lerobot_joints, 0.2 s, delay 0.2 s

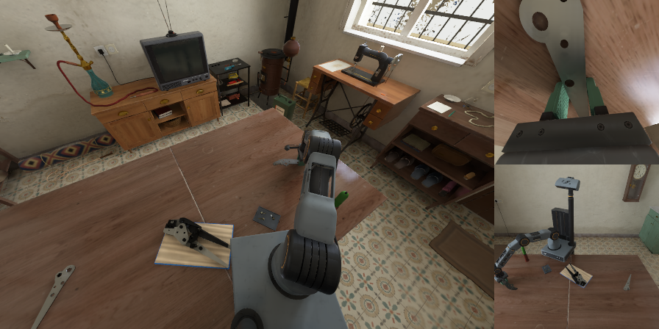R joints 25 72 56 0 51 75, 597 -250 12, -1 -1 -100, 99 -16 -1, 33. Torso joints 518. Base. Camera 15 156 779, 61 -8 -78, -13 -99 0
{"j1.pos": 25.1, "j2.pos": 72.3, "j3.pos": 56.4, "j4.pos": 0.4, "j5.pos": 50.8, "j6.pos": 74.7, "grip.pos": 35, "t1.pos": 518.3, "forward.pos": 0.0, "left.pos": 0.0, "turn_left.pos": 0.0}

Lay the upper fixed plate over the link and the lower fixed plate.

{"j1.pos": 25.3, "j2.pos": 68.7, "j3.pos": 59.0, "j4.pos": 0.4, "j5.pos": 52.1, "j6.pos": 74.7, "grip.pos": 0, "t1.pos": 518.4, "forward.pos": 0.0, "left.pos": 0.0, "turn_left.pos": 0.0}
